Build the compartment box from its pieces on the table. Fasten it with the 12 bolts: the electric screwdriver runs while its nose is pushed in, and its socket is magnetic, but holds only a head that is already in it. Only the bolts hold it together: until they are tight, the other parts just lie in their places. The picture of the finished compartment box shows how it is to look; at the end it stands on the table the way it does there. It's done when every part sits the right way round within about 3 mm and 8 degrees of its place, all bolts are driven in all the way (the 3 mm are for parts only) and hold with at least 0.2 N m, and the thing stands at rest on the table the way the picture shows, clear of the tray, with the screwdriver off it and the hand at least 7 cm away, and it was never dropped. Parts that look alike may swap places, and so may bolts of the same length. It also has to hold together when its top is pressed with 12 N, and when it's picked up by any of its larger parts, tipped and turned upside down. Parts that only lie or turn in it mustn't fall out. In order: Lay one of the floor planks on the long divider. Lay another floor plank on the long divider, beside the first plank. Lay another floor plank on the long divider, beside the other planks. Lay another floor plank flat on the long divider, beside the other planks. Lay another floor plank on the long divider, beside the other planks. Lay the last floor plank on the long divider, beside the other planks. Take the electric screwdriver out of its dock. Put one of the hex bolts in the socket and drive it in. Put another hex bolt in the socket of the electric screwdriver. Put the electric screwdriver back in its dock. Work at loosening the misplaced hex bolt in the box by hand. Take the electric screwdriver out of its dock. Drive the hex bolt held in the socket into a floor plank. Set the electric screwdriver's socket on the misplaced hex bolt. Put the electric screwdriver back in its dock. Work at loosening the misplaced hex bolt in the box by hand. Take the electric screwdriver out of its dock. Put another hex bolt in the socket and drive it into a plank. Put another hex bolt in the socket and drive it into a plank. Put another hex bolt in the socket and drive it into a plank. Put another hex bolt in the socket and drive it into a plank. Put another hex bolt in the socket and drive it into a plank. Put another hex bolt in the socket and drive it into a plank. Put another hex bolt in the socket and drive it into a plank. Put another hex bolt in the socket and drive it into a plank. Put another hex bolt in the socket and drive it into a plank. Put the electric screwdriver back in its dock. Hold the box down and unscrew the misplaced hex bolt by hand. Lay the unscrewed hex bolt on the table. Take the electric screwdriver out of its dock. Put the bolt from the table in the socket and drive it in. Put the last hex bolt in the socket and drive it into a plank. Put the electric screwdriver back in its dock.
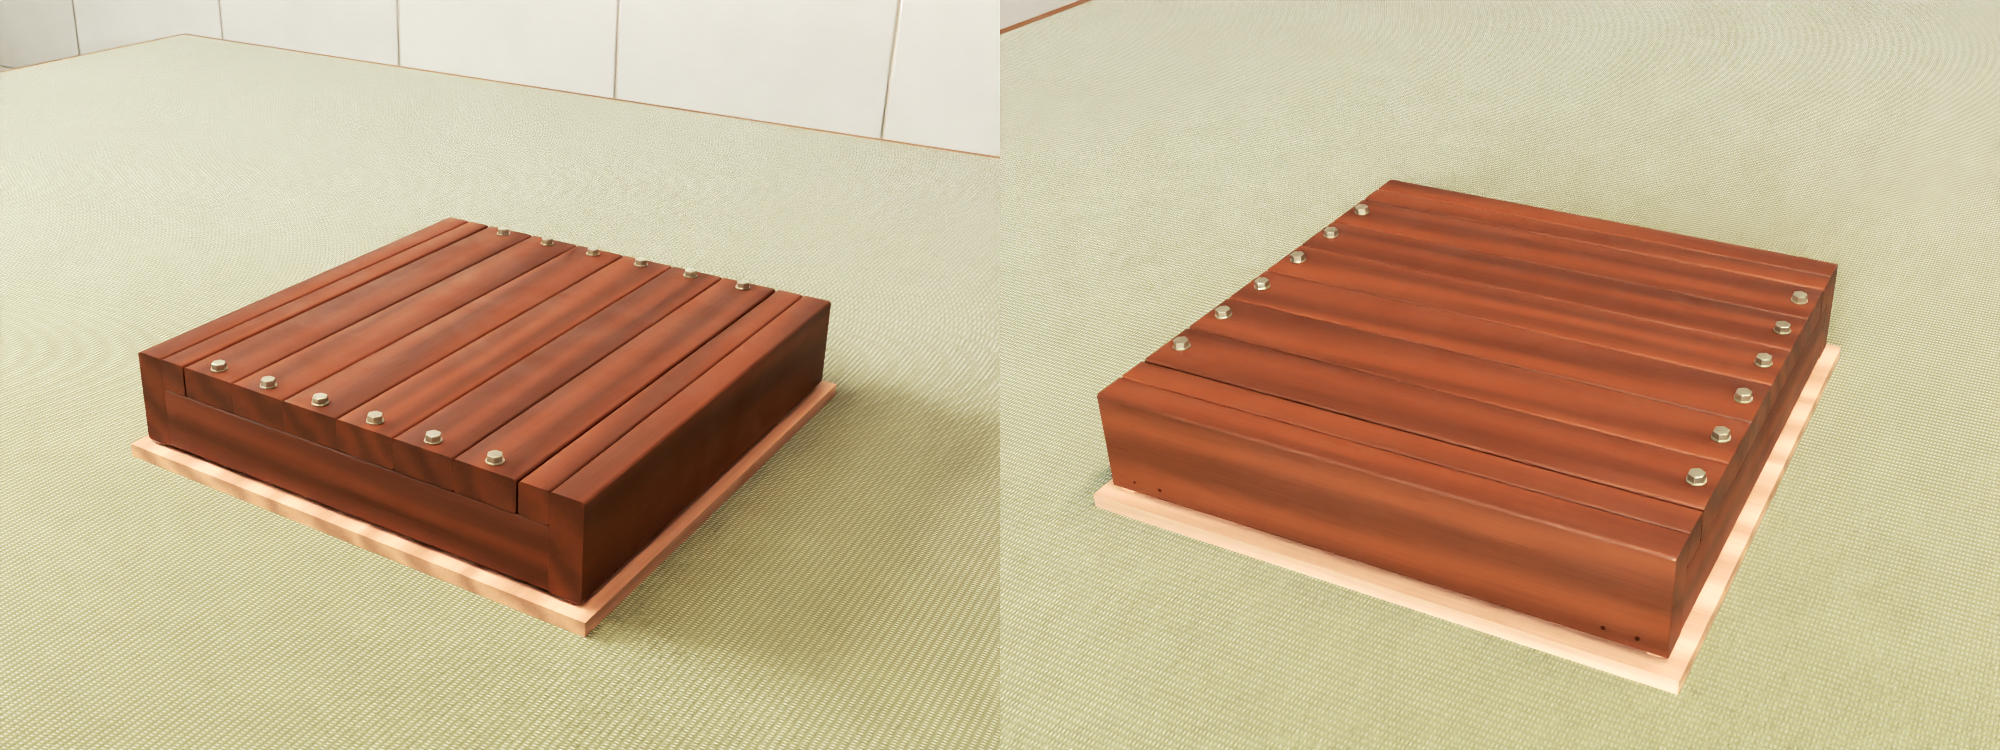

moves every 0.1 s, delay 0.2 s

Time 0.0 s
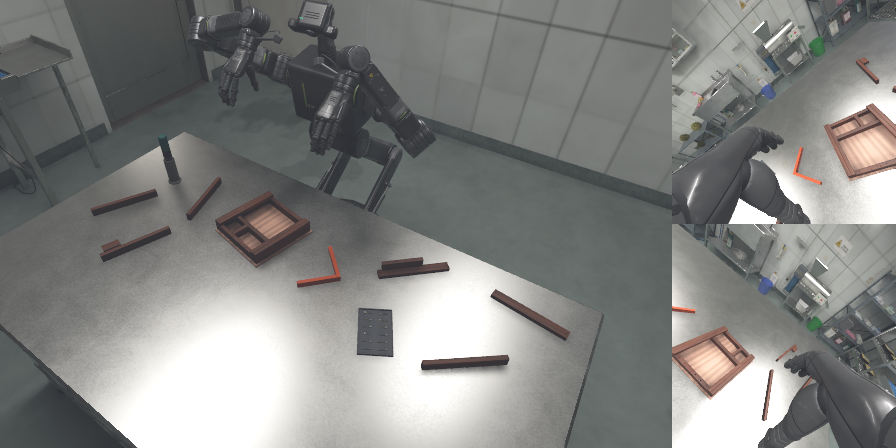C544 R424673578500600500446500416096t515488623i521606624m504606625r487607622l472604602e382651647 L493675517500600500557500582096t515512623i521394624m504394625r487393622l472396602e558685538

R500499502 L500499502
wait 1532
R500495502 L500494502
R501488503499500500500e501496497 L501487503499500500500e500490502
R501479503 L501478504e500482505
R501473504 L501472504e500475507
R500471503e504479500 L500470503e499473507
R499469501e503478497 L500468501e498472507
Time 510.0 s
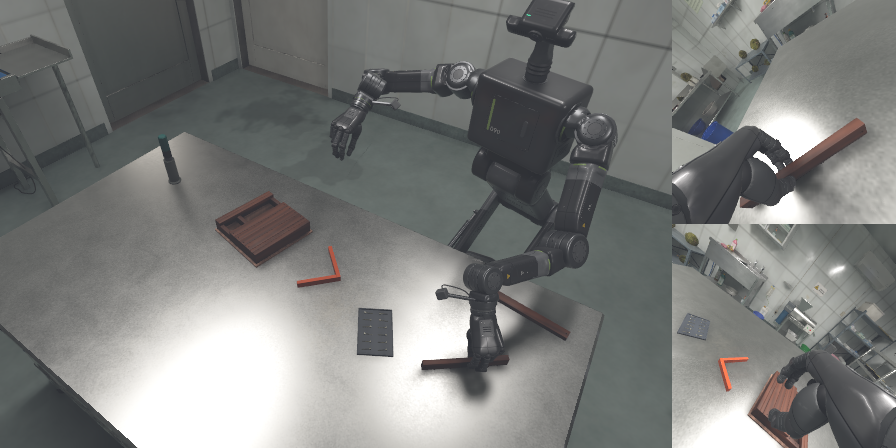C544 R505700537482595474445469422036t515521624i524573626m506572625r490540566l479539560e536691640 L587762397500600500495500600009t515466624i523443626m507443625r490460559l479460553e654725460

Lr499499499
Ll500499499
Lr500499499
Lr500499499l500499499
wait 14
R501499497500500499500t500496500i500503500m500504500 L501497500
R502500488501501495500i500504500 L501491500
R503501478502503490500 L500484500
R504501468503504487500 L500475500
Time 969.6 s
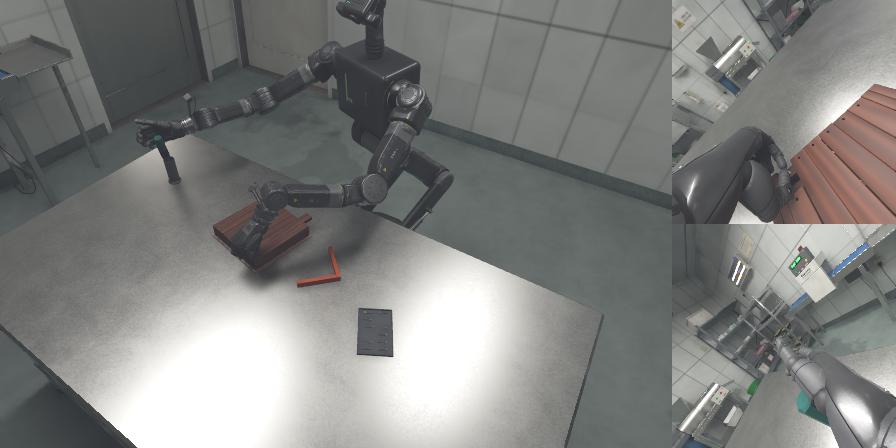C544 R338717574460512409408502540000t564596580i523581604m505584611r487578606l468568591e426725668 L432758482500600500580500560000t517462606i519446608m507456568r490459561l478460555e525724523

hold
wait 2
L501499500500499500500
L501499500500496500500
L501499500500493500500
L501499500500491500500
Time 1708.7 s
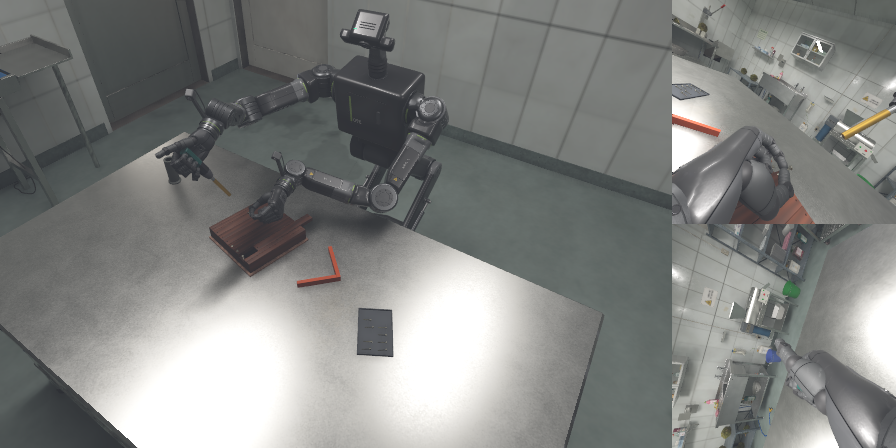C544 R403676483523497403415549479000t565595580i522548574m505546574r488544573l470550575e420702603 L433737503415532458461515591000t518460606i519448608m507455564r490457557l479459551e538744536

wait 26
R506502502499497500500 L501498501
R511508505496493499500 L501497501
R516515507494490499500 L500496501
R518519508492488498500e494523518 L499495500e498493496
R519520508492487498500 L500495499
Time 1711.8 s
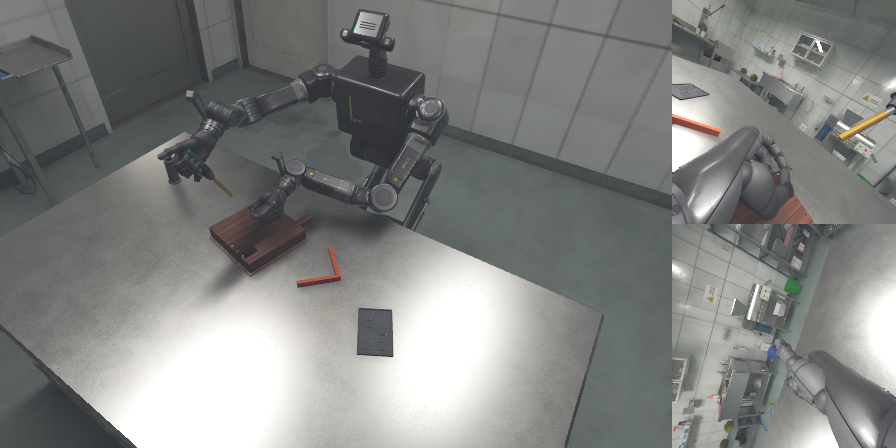C544 R405678483527495404417549474000t565595580i522548574m505546574r488544573l470550575e419704605 L433737504415532458461515591000t518460606i519448608m507455564r490457557l479459551e538744536

R517518507493489499500 L500496499
R514513505495492499500 L501498500
R509508503
R505503502
hold
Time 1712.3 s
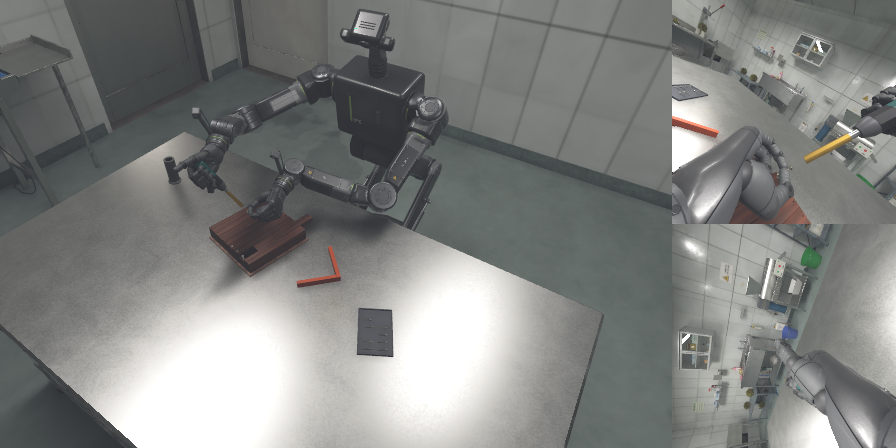C544 R413687487543482412424546454000t565595580i522548574m505546574r488544573l470550575e417715612 L432736503415532458461515591000t518460606i519448608m507455564r490457557l479459551e537742535

hold
R502498500
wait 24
L501497501e499496498
L500495501
L499493501e497491494
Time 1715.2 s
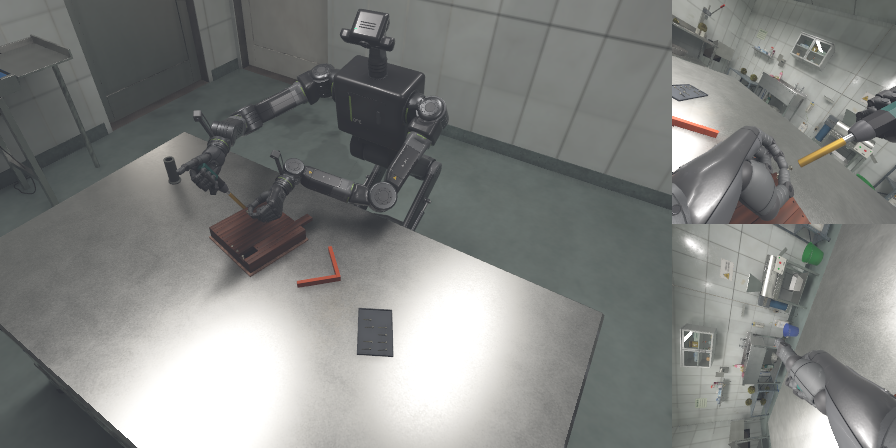C544 R415688488545481413426546452000t565595580i522548574m505546574r488544573l470550575e417716613 L432735503415532458461515591000t518460606i519448608m507455564r490457557l479459551e537742535

L499493501
L499493500e497491495
hold
hold
L502499501
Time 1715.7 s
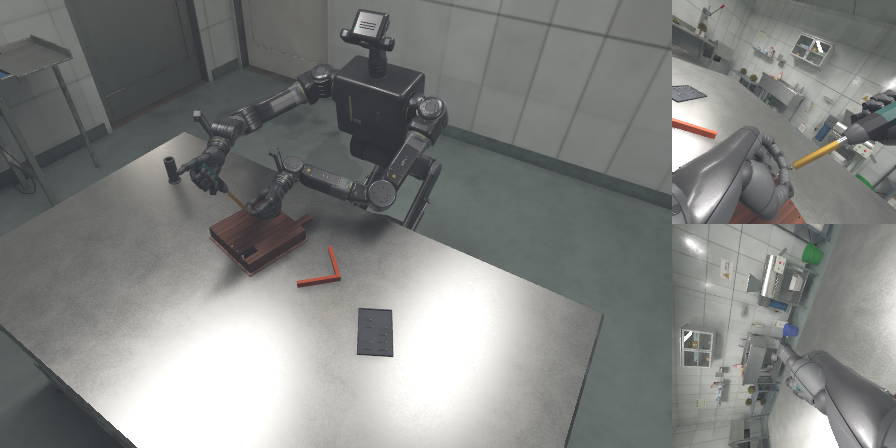C544 R415689487545481413426546452000t565595580i522548574m505546574r488544573l470550575e417716613 L431733504415532458461515591000t518460606i519448608m507455564r490457557l479459551e536738533

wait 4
L501498500
L500497500
L499496500
hold
hold
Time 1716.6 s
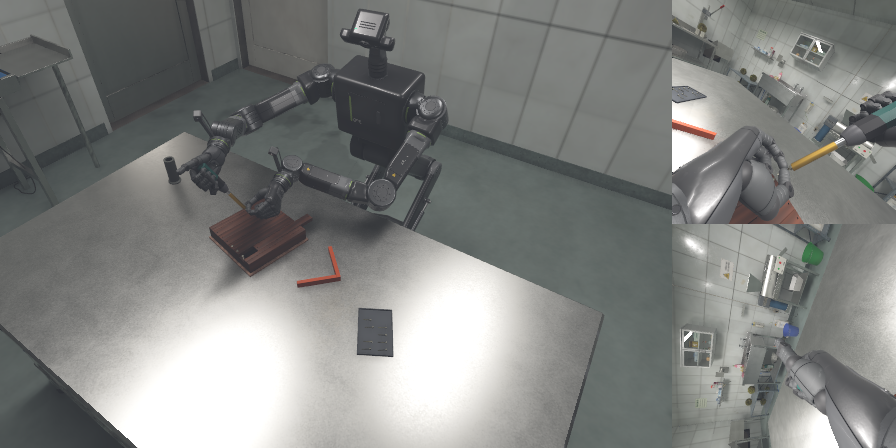C544 R415688488545481413426546452000t565595580i522548574m505546574r488544573l470550575e417716613 L431733504415532458461515591000t518460606i519448608m507455564r490457557l479459551e536738533

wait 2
L502499501
L503501501
L505504501
L506507500
L507509501
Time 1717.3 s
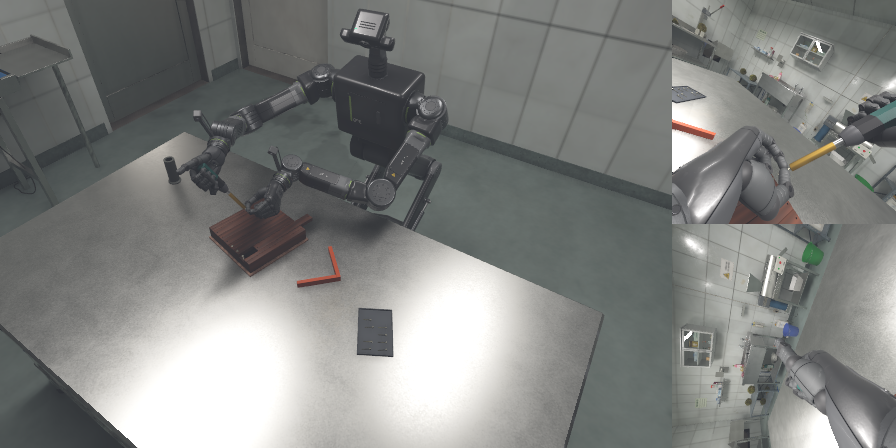C544 R415689488545481413426546452000t565595580i522548574m505546574r488544573l470550575e417716613 L431732504415532458461515591000t518460606i519448608m507455564r490457557l479459551e536738533

L507508501
L507506501
L505503501t500496498i500503498
L502502501
hold
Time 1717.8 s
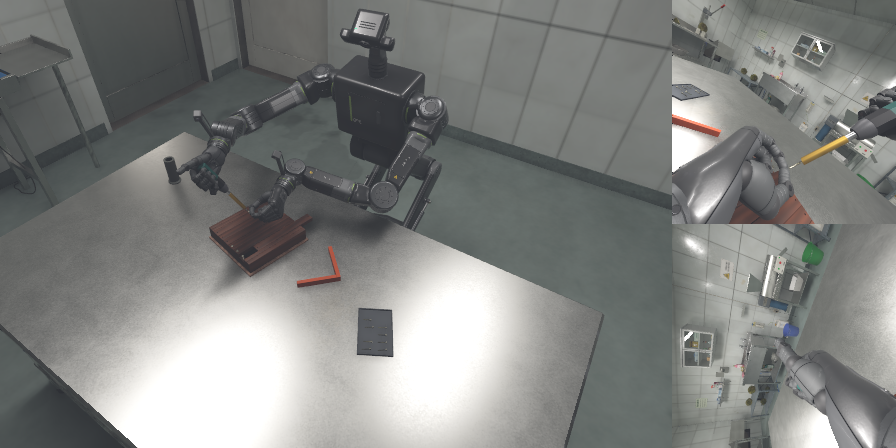C544 R415688488545481413426546452000t565595580i522548574m505546573r488544573l470550575e417716613 L433737504415532458461515591000t518460606i520450607m507455564r490457557l479459551e538740533

hold
hold
L502498500
hold
hold
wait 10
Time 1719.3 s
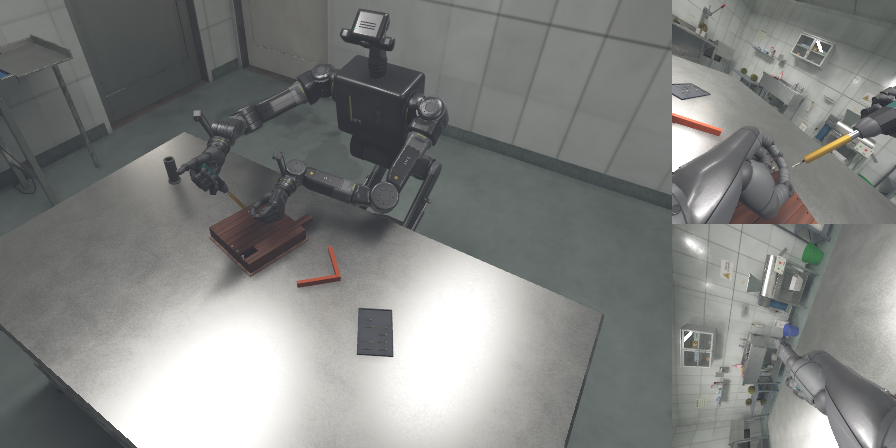C544 R415688488545481413426546452000t565595580i522548574m505546573r488544573l470550575e417716613 L434737504415532458461515591000t518459606i519450607m507455564r490457557l479459551e539741533

hold
hold
hold
hold
hold
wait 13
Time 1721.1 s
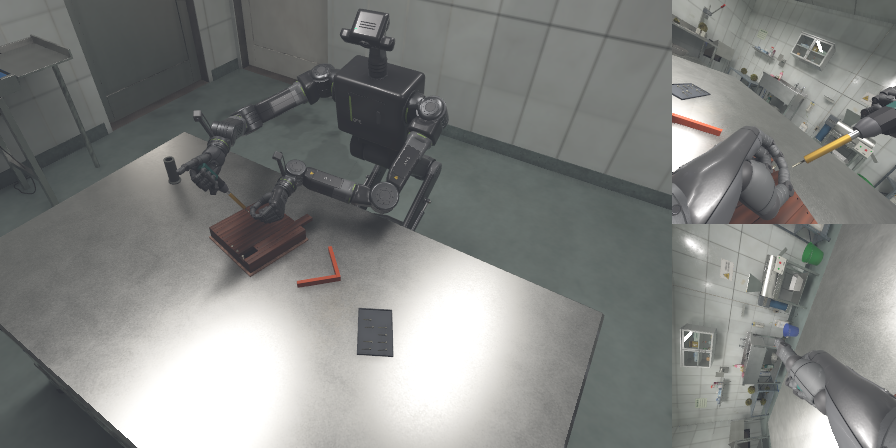C544 R415688488545481413426546452000t565595580i522548574m505546573r488544573l470550575e417716613 L434737504415532458461515591000t518459606i519450607m507455564r490457557l479459551e539741533

hold
hold
hold
hold
hold
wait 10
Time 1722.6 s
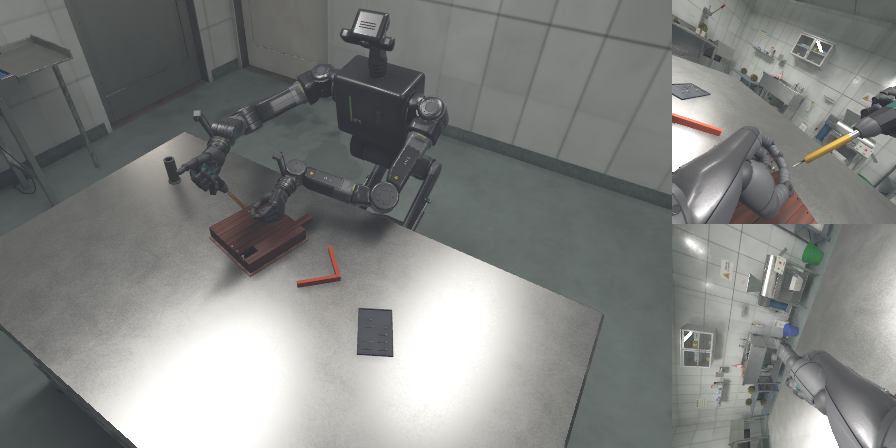C544 R415688488545481413426546452000t565595580i522548574m505546573r488544573l470550575e417716613 L434737504415532458461515591000t518459606i519450607m507455564r490457557l479459551e539741533

hold
hold
hold
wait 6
R500494500
R495486500
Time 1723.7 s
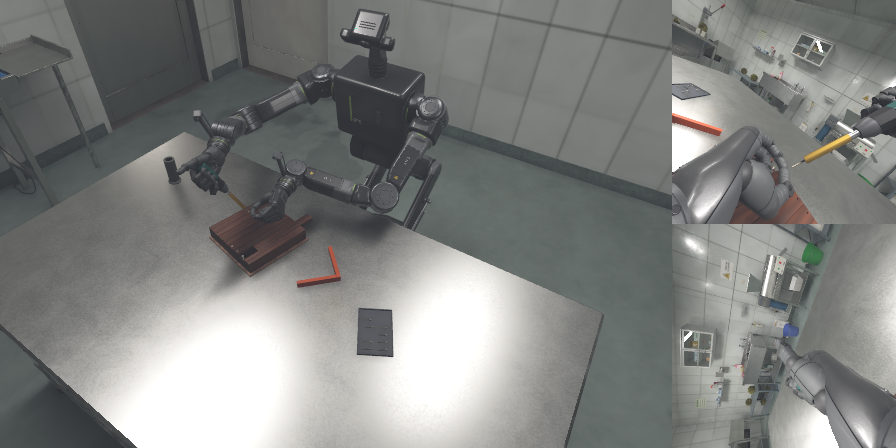C544 R415688488545481413426546452000t565595580i522548574m505546573r488544573l470550575e417716613 L434737504415532458461515591000t518459606i519450607m507455564r490457557l479459551e539741533

R491480500
R490480499
R494485499
hold
hold
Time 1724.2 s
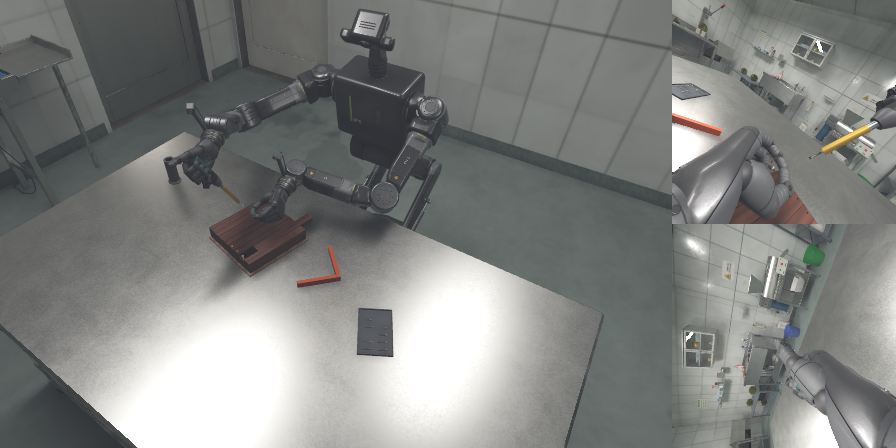C544 R411682487545481413426546452000t565595580i522548574m505546573r488544573l470550575e417712612 L434737504415532458461515591000t518459606i519450607m507455564r490457557l479459551e539741533

R501498501
hold
hold
R502498500m500500497 B499503496
B496509487
B492518476
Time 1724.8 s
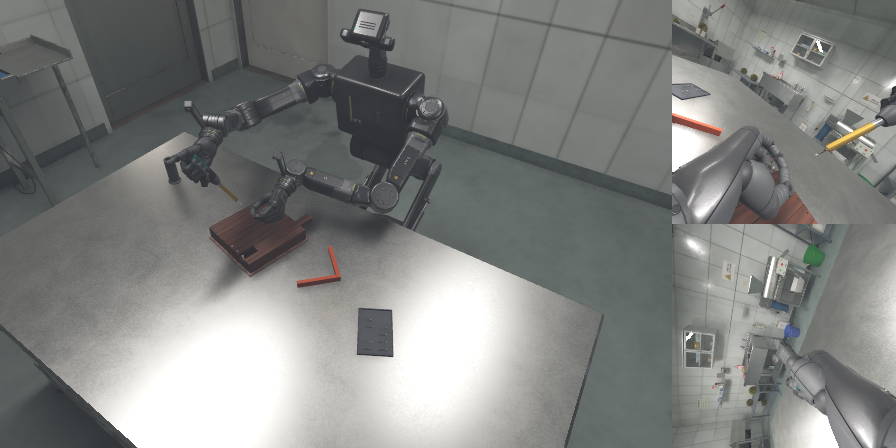C544 R410681487545481413426546452000t565595580i522548574m505546573r488544573l470550575e417710611 L434737504415532458461515591000t518459606i519450607m507455564r490457557l479459551e539741533

B488526465
B485534455
B483540446
B482546438
B480551432
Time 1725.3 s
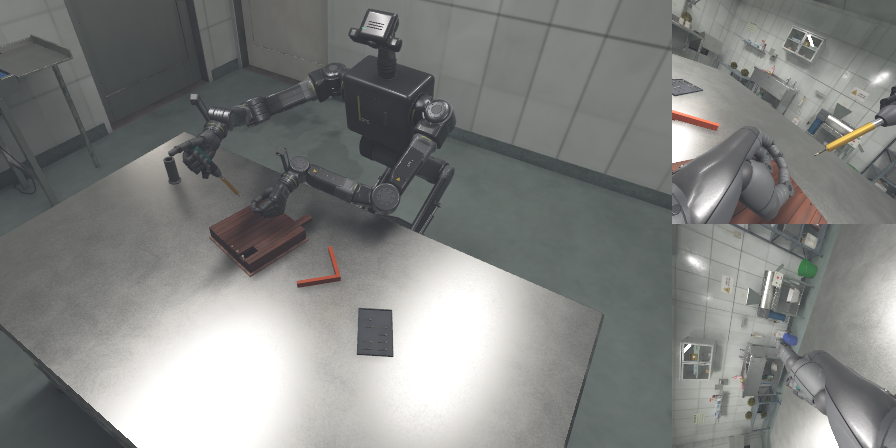C544 R408681499536481409421546459000t565595580i522548574m505546573r488544573l470550575e427710621 L433737513411532467470515594000t518459606i519450607m507455564r490457557l479459551e541741531

B479555427
B478558423
B477560420
B477560420
B477559421
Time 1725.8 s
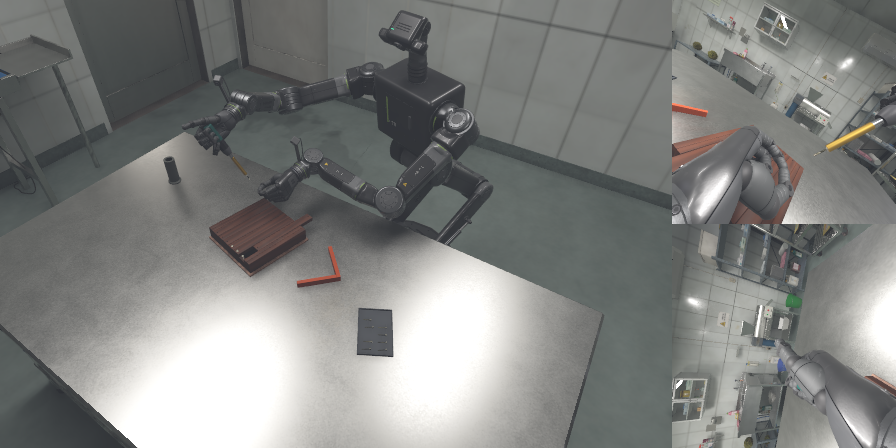C544 R407681525514481403414546479000t565595580i522548574m505546573r488544573l470550575e458710642 L435737534406532488493515599000t518459606i519450607m507455564r490457557l479459551e544741527

B477558423
B479555427
B481550433
B482545439
B484539447
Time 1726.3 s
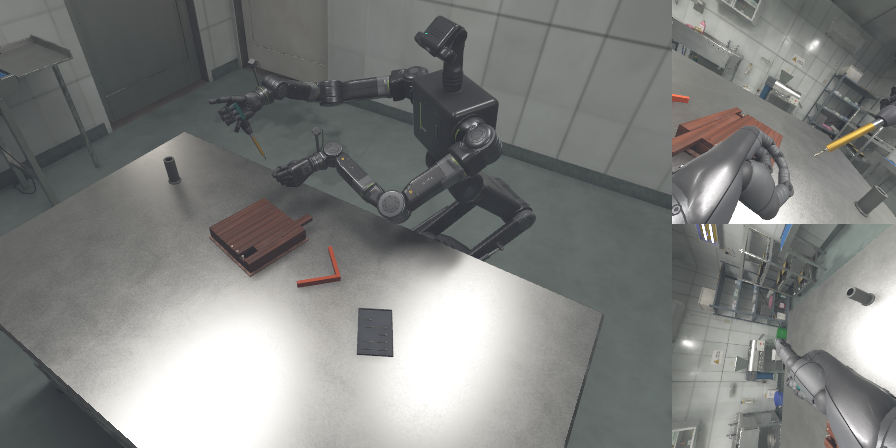C544 R417681561483481403411546507000t565595580i522548574m505546573r488544573l470550575e497710656 L446737561407532518524515596000t518459606i519450607m507455564r490457557l479459551e547741520

B486532456
B489525467
B493516478
B496508488
hold
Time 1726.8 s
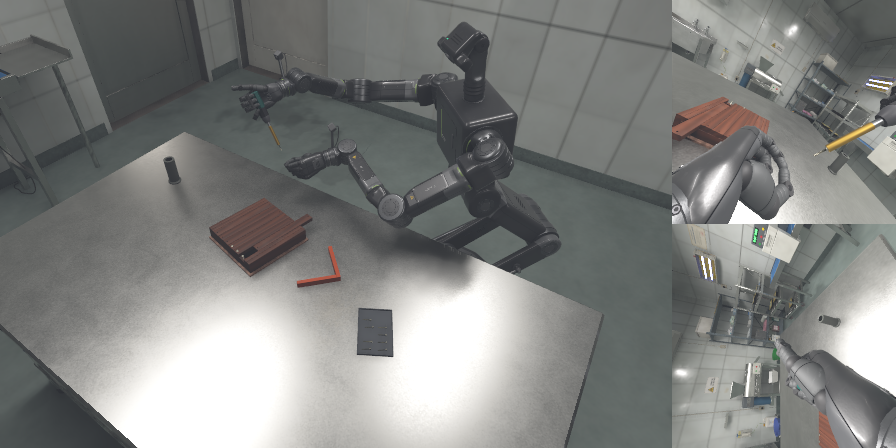C544 R427681580465481408414546523000t565595580i522548574m505546573r488544573l470550575e523710659 L456737574412532535541515590000t518459606i519450607m507455564r490457557l479459551e547741516

hold
hold
hold
hold
hold
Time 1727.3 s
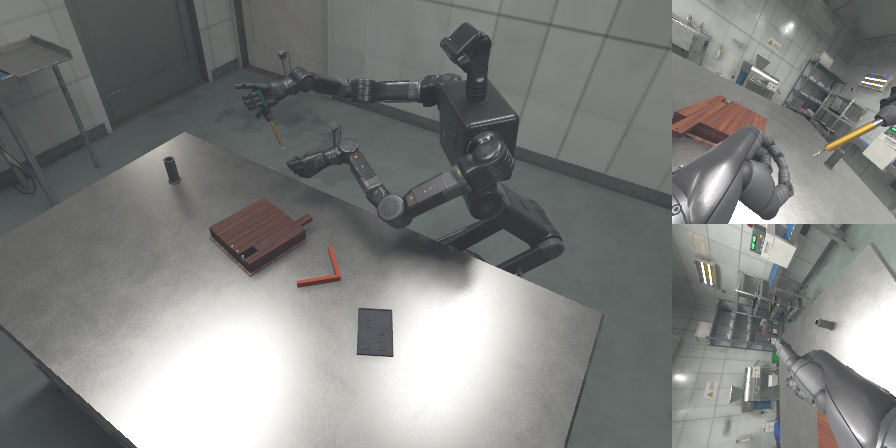C544 R428681583463481409415546525000t565595580i522548574m505546573r488544573l470550575e526710659 L456738576413532537543515589000t518459606i519450607m507455564r490457557l479459551e547741516

hold
hold
hold
hold
hold
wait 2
